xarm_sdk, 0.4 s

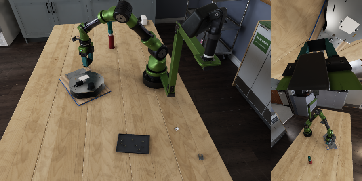R 418 -128 96, 5 -3 -100, 44 90 -1, 55. Camera 250 957 765, -9 -75 -65, -99 13 0
arm.set_servo_cartesian([418.3, -127.5, 95.6, -179.6, 3.4, 153.7])
arm.set_gripper_position(502)

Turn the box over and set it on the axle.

arm.set_servo_cartesian([426.4, -89.0, 104.5, -179.9, -8.7, 141.4])
arm.set_gripper_position(412)
